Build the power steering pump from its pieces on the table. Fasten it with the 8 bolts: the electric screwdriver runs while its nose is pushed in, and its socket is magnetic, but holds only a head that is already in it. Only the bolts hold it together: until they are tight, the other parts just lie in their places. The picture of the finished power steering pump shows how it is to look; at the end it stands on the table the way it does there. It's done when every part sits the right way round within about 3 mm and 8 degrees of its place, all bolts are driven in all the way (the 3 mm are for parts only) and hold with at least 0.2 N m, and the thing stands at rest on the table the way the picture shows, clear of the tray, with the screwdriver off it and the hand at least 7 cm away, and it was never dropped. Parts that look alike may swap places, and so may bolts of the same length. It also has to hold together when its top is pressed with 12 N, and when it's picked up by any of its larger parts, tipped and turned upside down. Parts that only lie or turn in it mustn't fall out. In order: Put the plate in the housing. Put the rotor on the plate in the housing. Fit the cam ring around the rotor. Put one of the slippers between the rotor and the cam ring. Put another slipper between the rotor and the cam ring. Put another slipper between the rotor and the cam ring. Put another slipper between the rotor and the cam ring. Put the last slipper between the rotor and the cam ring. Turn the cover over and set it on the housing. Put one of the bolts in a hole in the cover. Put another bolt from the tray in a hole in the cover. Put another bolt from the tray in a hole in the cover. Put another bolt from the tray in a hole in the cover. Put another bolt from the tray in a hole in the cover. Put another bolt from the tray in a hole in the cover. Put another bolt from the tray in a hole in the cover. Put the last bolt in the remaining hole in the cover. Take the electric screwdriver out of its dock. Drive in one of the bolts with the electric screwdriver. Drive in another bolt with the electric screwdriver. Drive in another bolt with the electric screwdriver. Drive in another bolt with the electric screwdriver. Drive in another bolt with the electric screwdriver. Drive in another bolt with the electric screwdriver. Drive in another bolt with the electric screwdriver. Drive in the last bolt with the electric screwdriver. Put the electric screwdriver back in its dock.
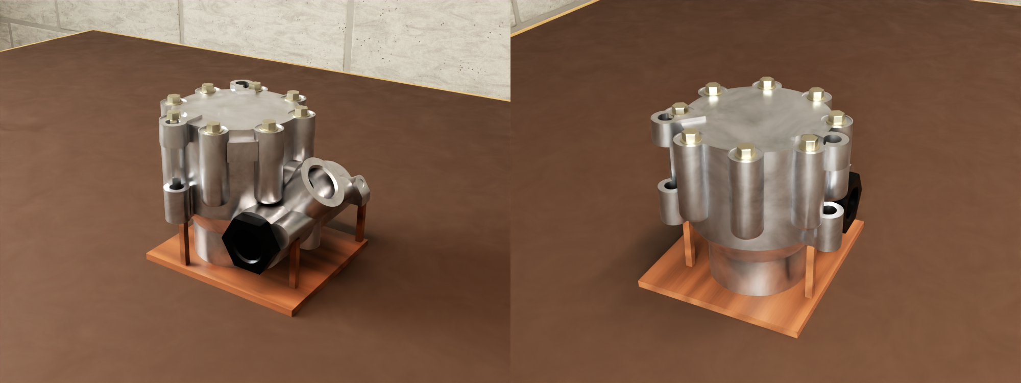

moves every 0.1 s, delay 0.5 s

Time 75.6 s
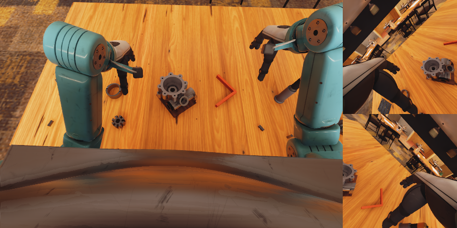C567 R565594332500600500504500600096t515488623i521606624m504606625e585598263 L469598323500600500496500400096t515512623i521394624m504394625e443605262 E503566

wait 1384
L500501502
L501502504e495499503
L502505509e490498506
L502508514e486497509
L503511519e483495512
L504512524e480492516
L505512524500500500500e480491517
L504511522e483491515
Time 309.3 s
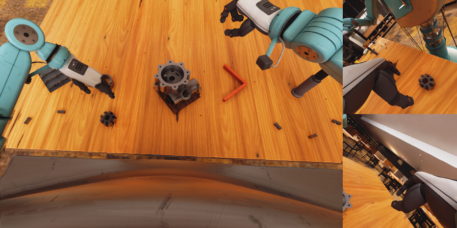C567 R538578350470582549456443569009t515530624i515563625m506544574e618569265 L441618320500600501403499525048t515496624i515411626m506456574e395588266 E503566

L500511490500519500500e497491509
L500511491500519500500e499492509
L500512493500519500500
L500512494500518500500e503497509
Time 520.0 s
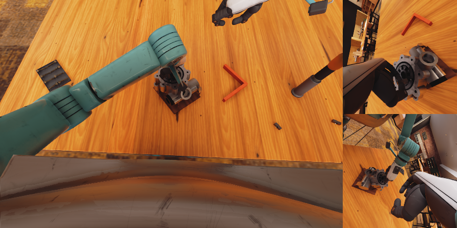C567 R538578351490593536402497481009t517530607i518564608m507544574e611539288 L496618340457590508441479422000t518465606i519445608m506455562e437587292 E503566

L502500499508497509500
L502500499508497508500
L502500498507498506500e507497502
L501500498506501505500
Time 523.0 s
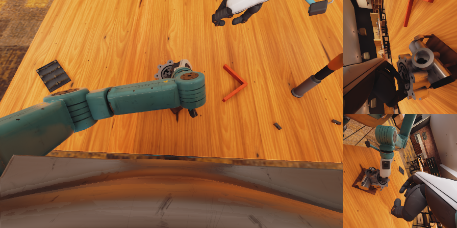C567 R538578351490593536402497481009t517530607i518564608m507544574e611539288 L497618339438569538446497416000t518465606i519445608m506455562e442587292 E503566

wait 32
L500500500501500500500
L500501499502500499500
L499502499503500498500
L499503498504500498500
L499503499
L500504499502500499500
L500503500t500498499i500502499
Lt500499500i500501500
Lt500501500i500499500
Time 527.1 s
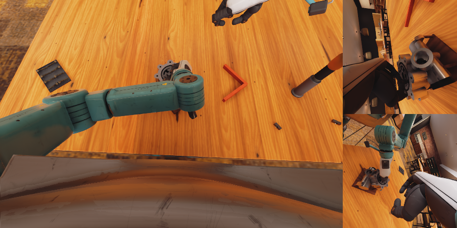C567 R538578351490593536402497481009t517530607i518564608m507544574e611539288 L497618339439568540446501416000t518465606i519445608m506455562e441588291 E503566

Lt500502500i500498500
Lt500503501i500498500
Lt500503501i500497500
Lt500505501i499493500m500501503
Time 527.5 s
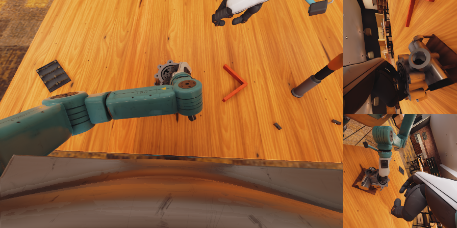C567 R538578351490593536402497481009t517530607i518564608m507544574e611539288 L497619339440568542446504416001t518466606i519445608m506455562e441589290 E503566

Lt500502499m500502507
Lm500502508
Lt499499499m500501507
Lm500499505
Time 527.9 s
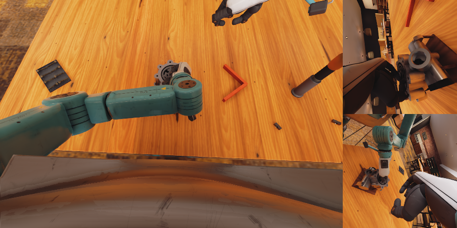C567 R538578351490593536402497481009t517530607i518564608m507544574e611539288 L497619339440568542446504416005t518468607i519442608m506455562e441589290 E503566

Lm500499503
hold
Lm500500501
hold
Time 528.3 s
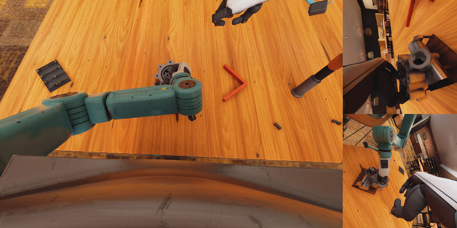C567 R538578351490593536402497481009t517530607i518564608m507544574e611539288 L497619339440568542446504416010t518471606i518436608m506457570e441589290 E503566

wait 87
L499498500
L499496500
L495493499500499500500
L490490498
L481489497499498499500
L472490495499496499500t500501500
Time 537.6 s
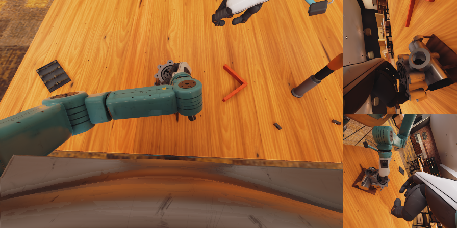C567 R538578351490593536402497481009t517530607i518564608m507544574e611539288 L497619339440568542446504416010t517470606i518436608m506456574e441589290 E503566

L463494493498495499500e469498498
L456497492498494498500
L450500490498493498500
L447503488498493498500i500499499
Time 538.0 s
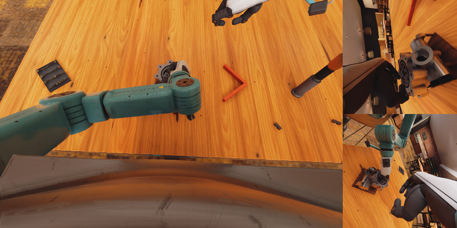C567 R538578351490593536402497481009t517530607i518564608m507544574e611539288 L495617338439568541447504415010t517470606i518436608m506456574e439589291 E503566

L447506489499493498500
L448508490499493498500i500499500e456492480
L449510490499493498500
L449510490498493498500
